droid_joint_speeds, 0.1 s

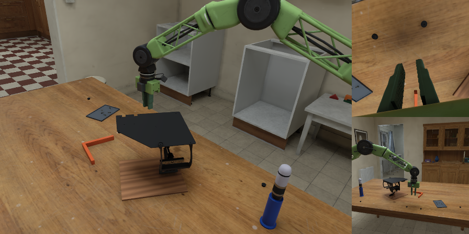R joints 10 61 62 0 58 -70, 1076 -171 105, -2 1 -100, -87 50 3, 22. Torso joints 651. Base. Camera 708 815 643, 20 -85 -48, -96 -26 5

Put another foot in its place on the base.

[0.13, 0.28, -0.41, -0.03, 0.11, -0.12, 0.78, 0.000, 0.000, 0.000, 0.00]
